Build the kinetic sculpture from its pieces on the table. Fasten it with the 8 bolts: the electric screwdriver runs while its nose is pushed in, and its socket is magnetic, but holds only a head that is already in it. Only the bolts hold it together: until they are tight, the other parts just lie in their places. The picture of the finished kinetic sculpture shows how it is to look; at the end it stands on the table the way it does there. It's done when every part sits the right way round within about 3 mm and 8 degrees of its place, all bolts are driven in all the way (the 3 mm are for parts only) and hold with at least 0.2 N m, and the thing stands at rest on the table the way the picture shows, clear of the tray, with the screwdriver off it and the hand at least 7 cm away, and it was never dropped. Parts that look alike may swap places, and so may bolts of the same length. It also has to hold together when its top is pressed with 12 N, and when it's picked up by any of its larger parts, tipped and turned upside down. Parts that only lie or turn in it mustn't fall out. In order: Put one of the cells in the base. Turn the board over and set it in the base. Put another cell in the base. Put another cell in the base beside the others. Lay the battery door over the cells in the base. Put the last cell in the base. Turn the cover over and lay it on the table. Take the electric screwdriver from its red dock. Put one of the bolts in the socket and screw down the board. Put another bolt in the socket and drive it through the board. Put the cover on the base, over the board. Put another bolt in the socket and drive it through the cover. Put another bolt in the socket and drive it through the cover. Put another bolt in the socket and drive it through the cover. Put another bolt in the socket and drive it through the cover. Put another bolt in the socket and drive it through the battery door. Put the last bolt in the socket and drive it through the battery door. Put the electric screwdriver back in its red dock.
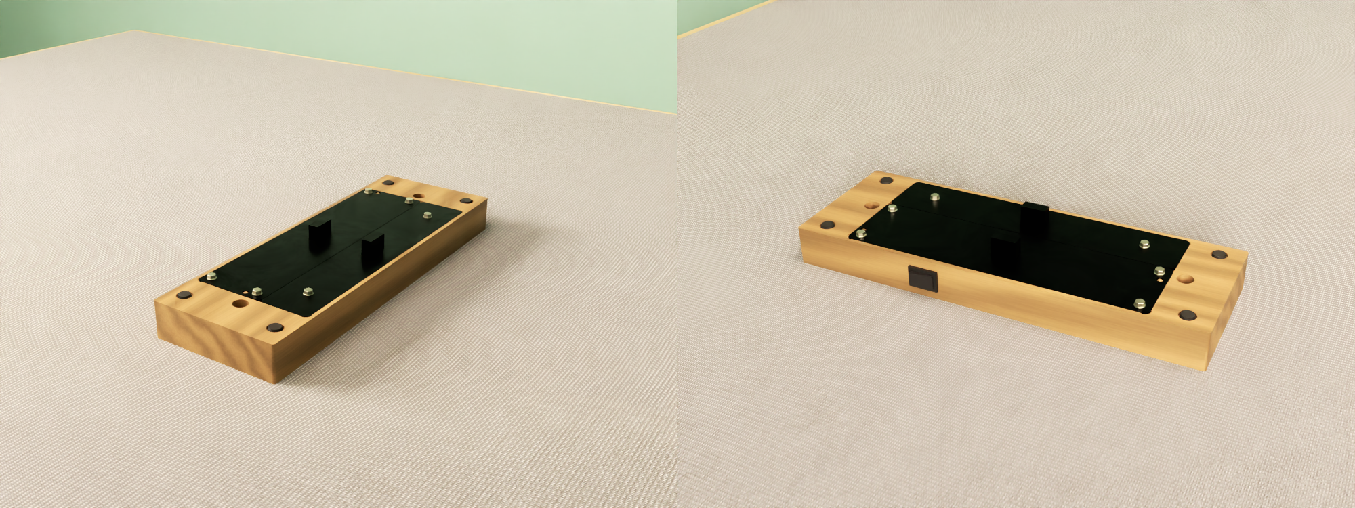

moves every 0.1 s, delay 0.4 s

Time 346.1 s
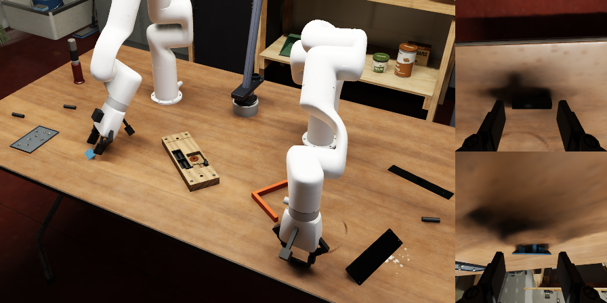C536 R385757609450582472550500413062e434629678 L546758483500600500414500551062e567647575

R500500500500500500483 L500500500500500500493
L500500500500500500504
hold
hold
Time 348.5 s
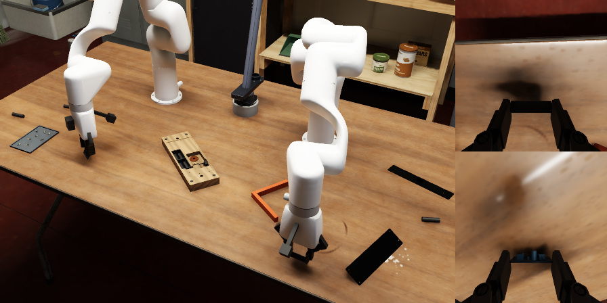C536 R380756606500600500549500413049e421630679 L546755483500600500414500551048e567646576

R494500498510500483500
R494500499510500483500
R495501498510500484500
R495502499510500484500
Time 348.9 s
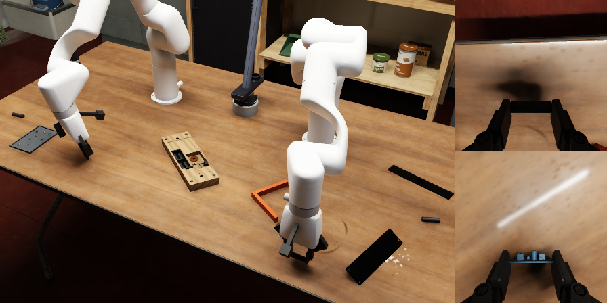C536 R379756605524596512549499413049e412636673 L546755483500600500414500551048e567646576

R496502498510500484500
R494502499510500486500
R496502500508500490500
R498502501505500493500
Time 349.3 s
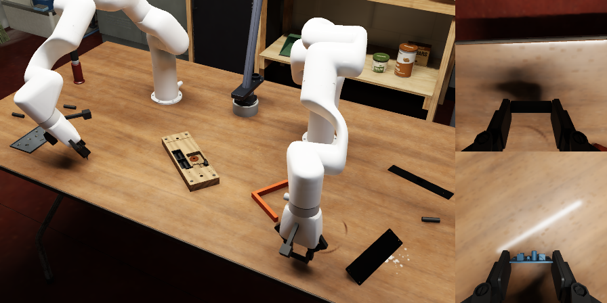C536 R377755604546586524549498413049e402647666 L546755483500600500414500551048e567646576

R498501501503500496500
R498501501
hold
hold
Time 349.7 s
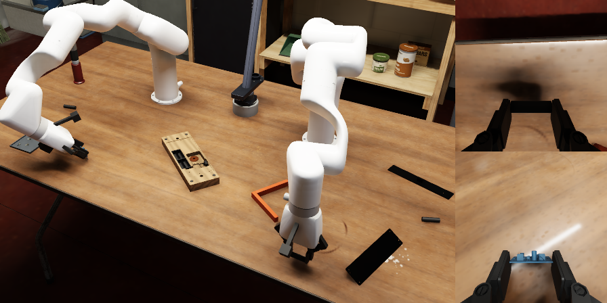C536 R376756603560572533549499413049e393662659 L546755483500600500414500551048e567646576

hold
hold
hold
hold
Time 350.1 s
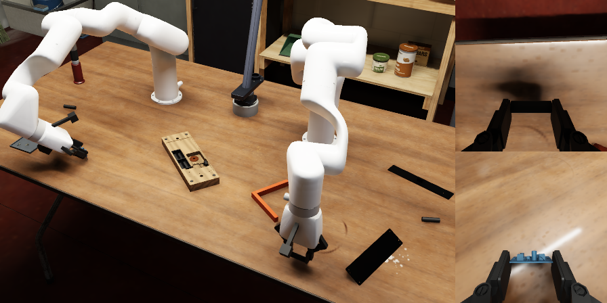C536 R375756603562570535549500413049e392666658 L546755483500600500414500551048e567646576

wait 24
R500500500499500501500 L499497502
R499501500498500503500 L496490504
R497502499496500508500 L488484513500501500500
R496503498493500512500 L478483526501502500500
R497502497491500515500 L469487537501505500500
R497503498490500517500 L465490541501507501500
R497503498489500518500 L464493543502508501500
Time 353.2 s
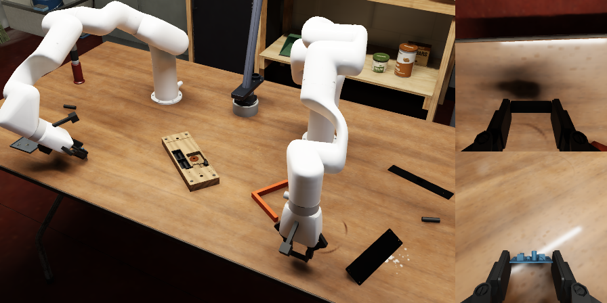C536 R375756603561572534549499413049e392664658 L546753484500600500414500551048e567644577

R498504498489500518500 L465496545503508501500
R498504499490500518500 L465498545502508501500
R499505499490499518500 L466499545502508501500
R499506499490500517500 L464499546502509501500
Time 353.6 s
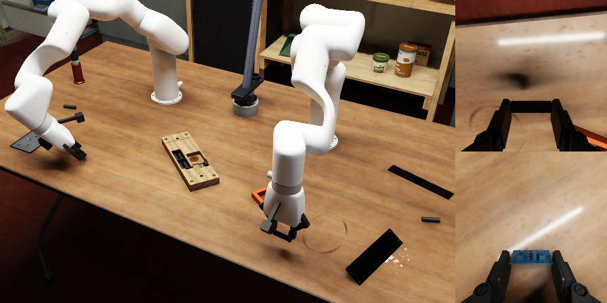C536 R373757603545586525549500413050e399652663 L534747498499600500418499557048e566637587

R499507500491500516500 L466501545502509501500
R500507500492500513500 L467501544502508501500
R501506500494500510500 L464500547502509501500
R501505501497500505500 L464497545501509501500
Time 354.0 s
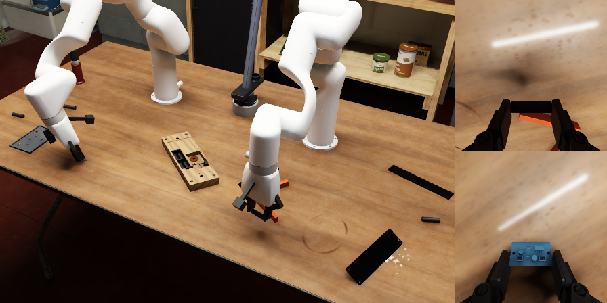C536 R372759602521597512549499413050e408641669 L520746517498600504425496566048e566632596

L466497545502508502500
R502503501500500500515 L466497544502508502500
R502502501501500500510 L467497541501508501500
L463498543501509501500
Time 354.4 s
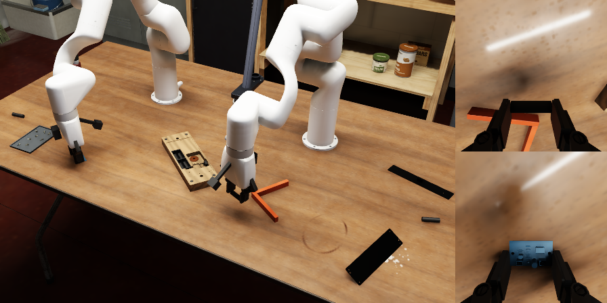C536 R372761601502600500549499413050e413636672 L505746537497600506434494575048e565630602

L463499541501509502500
L462501541502509502500
L463503540502508502500
R499499500 L465505539501507502500
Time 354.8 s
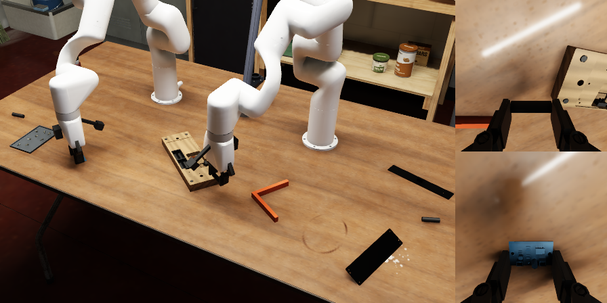C536 R372761601500600499550499413050e414636673 L491745556496600509444491582048e563628607

R499497500 L468509540501505501500
R499494500 L475511532500503501500
R500491500 L487514518
R500488499 L495511507
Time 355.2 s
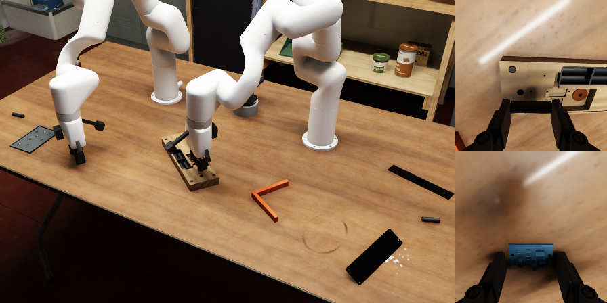C536 R372761602500600500550500413060e414636672 L475745573495599511455488589048e558630608

R500487499 L499505502
R500487500500500500484
R500487500
R500490500 L500500499
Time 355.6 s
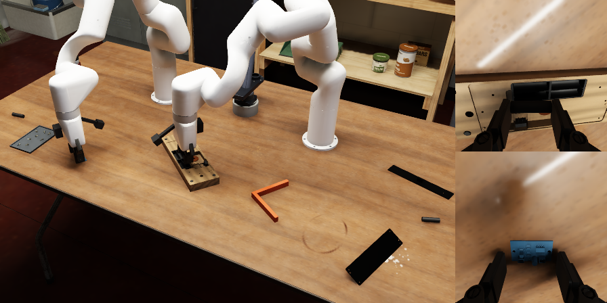C536 R372759602500600500550500413060e415635673 L465750586495599512460487591048e552632607

hold
hold
hold
hold
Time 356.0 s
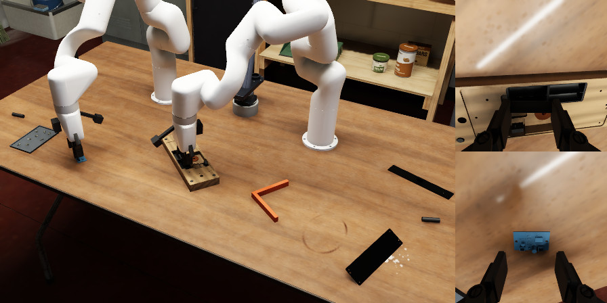C536 R372754602500600500549500413054e416633676 L465751587495599512460487591048e552633607

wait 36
R500499500 L500501500
R500495501 L501504500
R501490501500500500471 L502506500
R505488501 L503505499
R510492502 L502503498
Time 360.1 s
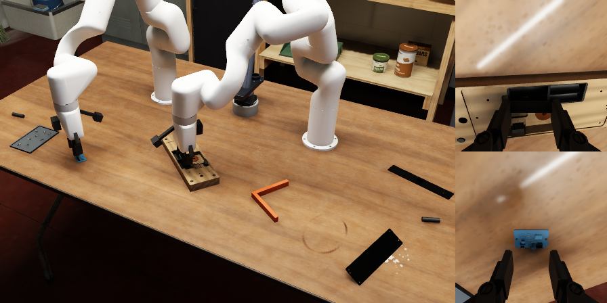C536 R372753602500600500550500413044e417633676 L464751587495599512460487591048e552633607

R508500501 L501502499497500499500
R503508501 L500502500494500497500
R500508501 L500503501492500496500
R500502500 L500503501492500496500
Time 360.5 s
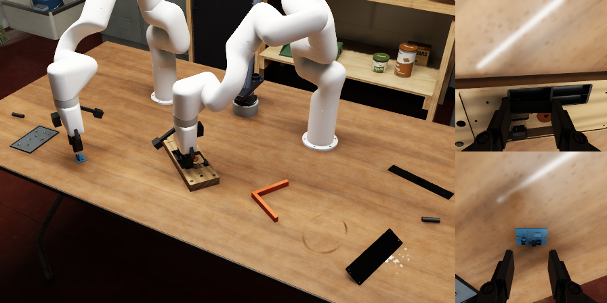C536 R373749602500600500549500413037e418632678 L465753587495599512460487591048e551633607

L500504500494500498500
L500503500497500499500
hold
L500501500
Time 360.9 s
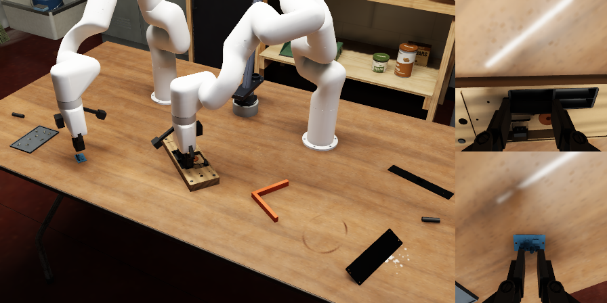C536 R375751602500600500550500413015e418631678 L465754587499600504459496591048e550633608

hold
hold
hold
hold
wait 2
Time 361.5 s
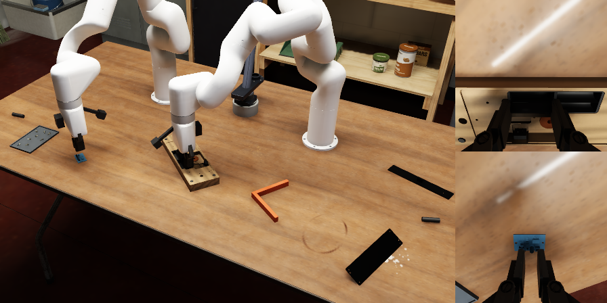C536 R375751602500600500550500413015e418631678 L465755587500600500460500591048e549634609

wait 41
R500502500 L500500500500500500515
R501506499 L500500500500500500510
R501511500
R501514500
R500515500
R500514501
R500510501500500500485 L500497500
R500505501 L500490500
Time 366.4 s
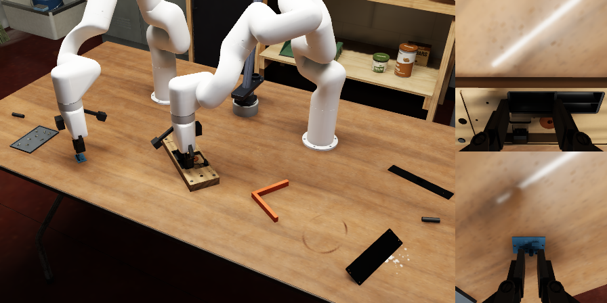C536 R375753602500600500550500413015e418632677 L465755587500600500460500591057e549634609

L504482498500500500504
R500501500 L517478494
L533479488500498500500
L546485485500495500500
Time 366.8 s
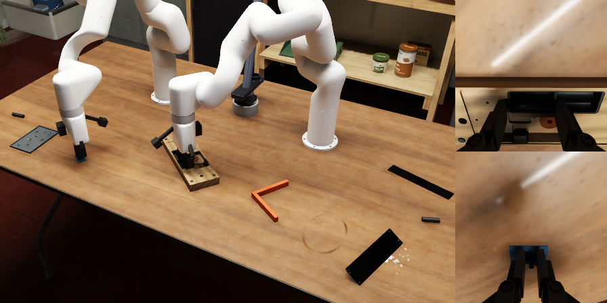C536 R375758602500600500550500413015e416634675 L465755587500600500460500591058e549633609

R500499500 L552491483500493500500
R501496499 L554497483500491499500
R500491499 L553499482500490500500
R499488498 L554500484501490500500
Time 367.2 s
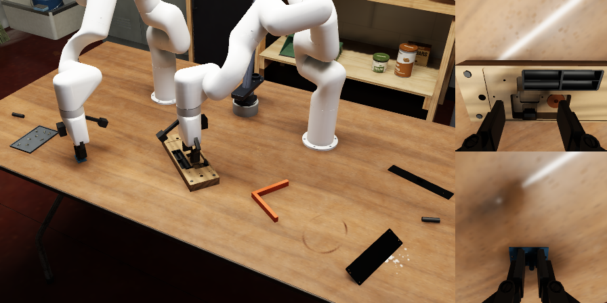C536 R375759602500600500550500413015e416634675 L472746585500600499459501591062e557629613

R499490499 L554501484501490500500
L554500483500490499500
L553500482500490499500
L551498481500490500500
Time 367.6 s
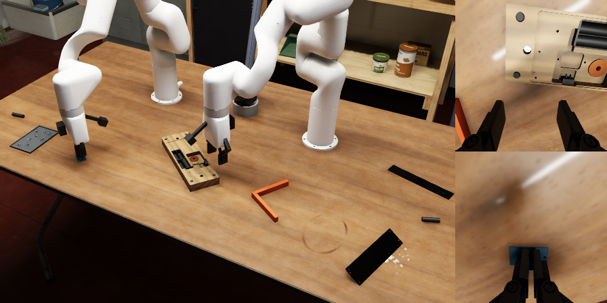C536 R375757602500600500550500413005e416633675 L494744577500600499448501585062e571624621

L552499482500490500500
L554497482500490499500
L554498483500490499500
L554499480500489499500
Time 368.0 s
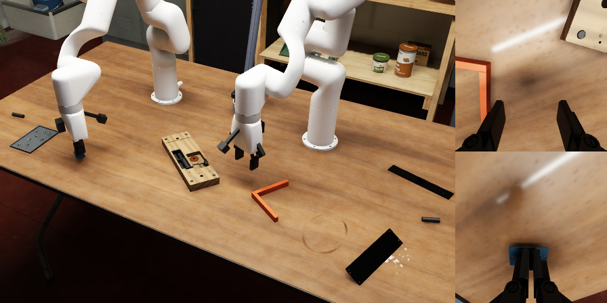C536 R375755602500600500550500413005e417633676 L517744569500600500436500577062e581623628

L553501480500490499500
L552501480500490500500
L553501480500490500500
L552500481500490499500
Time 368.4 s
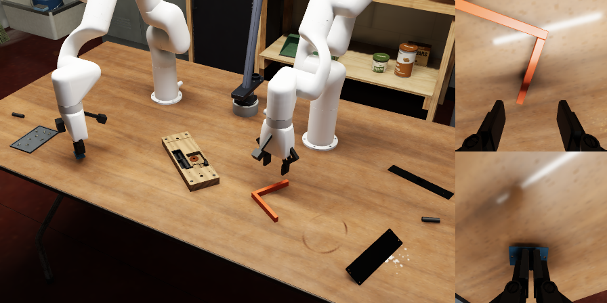C536 R375755602500600500550500413005e417633676 L540743562500600500425500566062e588624635

L553499481500490499500
L552500482500490499500
L551502482500490499500
L551500480499490499500
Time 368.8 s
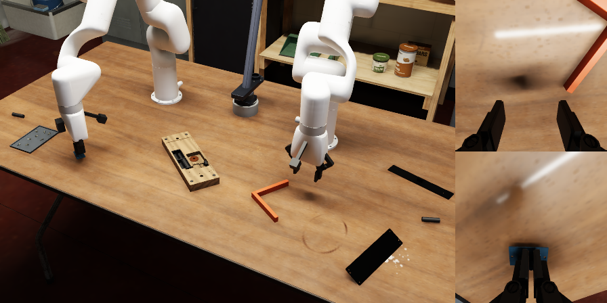C536 R375755602500600500550500413005e417633676 L562744553499600500416499554062e589624637

L552499479499490499500
L551499480500490500500
L553500480500489500500
L553500480500489499500
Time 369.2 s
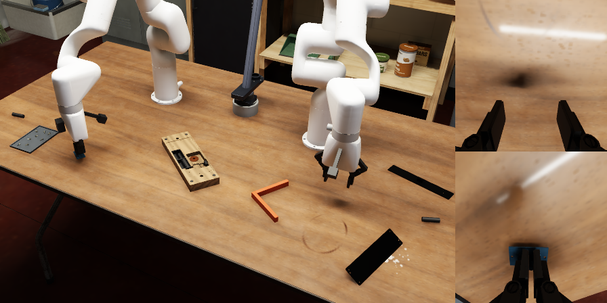C536 R375755602500600500550500413005e417633676 L584744545500600500409500541062e588623632

L553501481500490499500
L556503481500491500500
L557506481500492500500
L552508482500494500500
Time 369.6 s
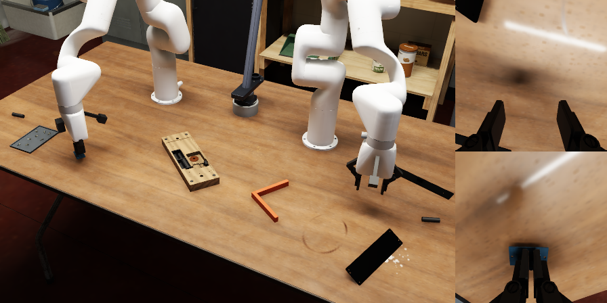C536 R375755602500600500550500413005e417633676 L607743536500600500404500527062e587623621

L544510485
L526512491499499499500
L510513496
L502507498
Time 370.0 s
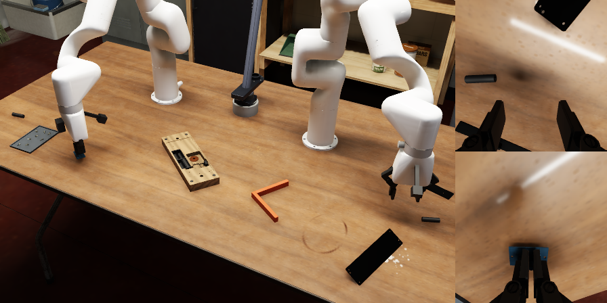C536 R375755602500600500550500413005e417633676 L630745528500600501401500514062e587626605

hold
hold
hold
hold
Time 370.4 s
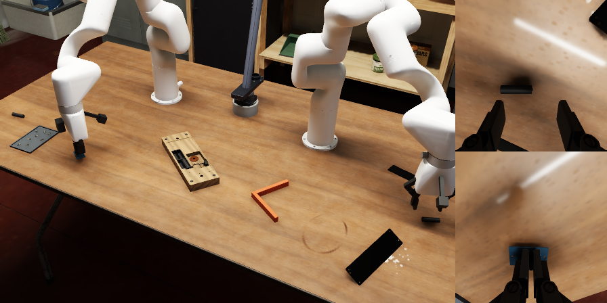C536 R375755602500600500550500413005e417633676 L642750524500600501401500511062e589631594

hold
hold
hold
hold
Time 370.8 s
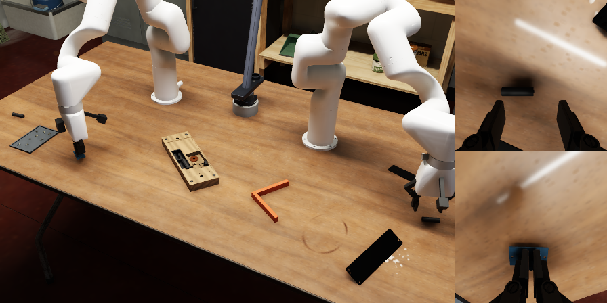C536 R375755602500600500550500413005e417633676 L643750524501600500401501511062e589631594

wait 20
R502496500 L503503500
R505490499 L508506500
R517485496 L512512500
R532485495 L514516500
R544487494500501500500 L511518501500500501500
R549490495 L506514500500500500480
R554492496500501500500 L501510500500500500500
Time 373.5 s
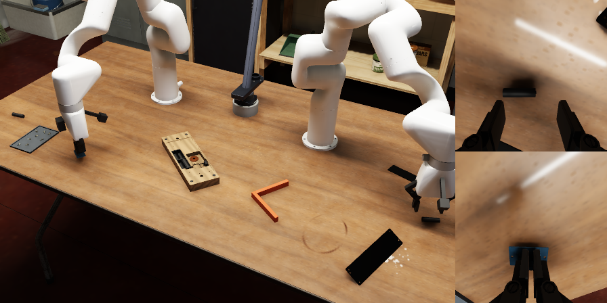C536 R376753602500600500549500413005e418632677 L644751524501600500401500511062e589632592

R556494494500501500500
R554495493
R555497493501501500500
R554496492
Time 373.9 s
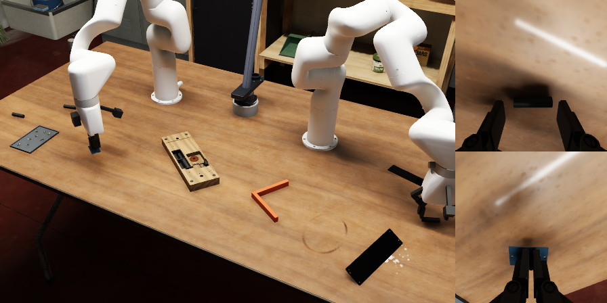C536 R392747600500600500548499412005e425629682 L649758524500600500401500511061e592636587

R555497493500501500500 L499500500500500500493
R552497492500502500500 L499497500500500500504
R553499491 L499493501
R552499491500501500500 L500490500
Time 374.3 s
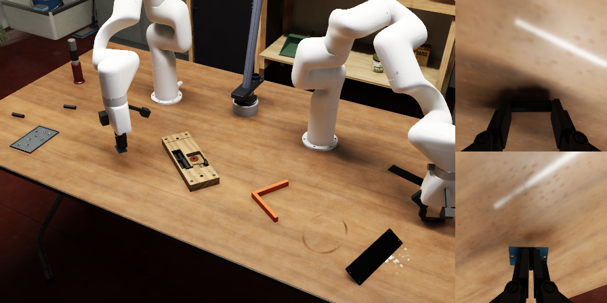C536 R415745597500600500547500412005e430627684 L648759524500600500401500511048e592636586

R553499492 L499490500
R555501493499501500500 L499492499
R555504492500502500500
R553507492
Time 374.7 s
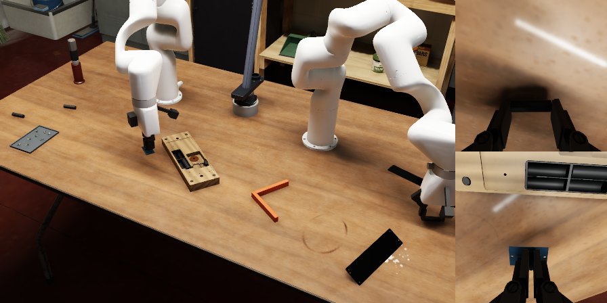C536 R438744593500600500545500411005e434627682 L648757524500600500401500511048e591635588

R547508492500501500500e513509481
R533510494
R518512496
R506509497
